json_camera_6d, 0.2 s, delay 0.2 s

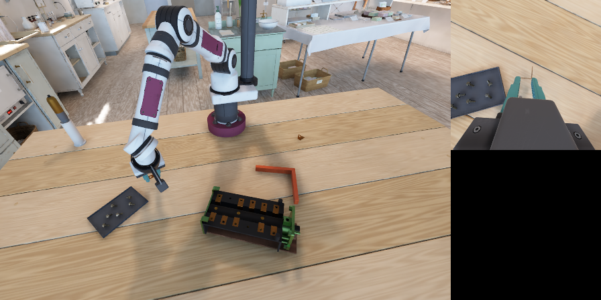R -236 86 666, -21 40 89, 85 -38 37, 24. Camera 539, -4 -75 -66
{"arm": {"position": [-0.236, 0.086, 0.666], "rotation": [-0.486, -0.836, 0.257, 0.848, -0.378, 0.372], "gripper": 0.024}}

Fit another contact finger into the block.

{"arm": {"position": [-0.194, 0.074, 0.599], "rotation": [-0.651, -0.627, 0.428, 0.754, -0.469, 0.460], "gripper": 0.018}}
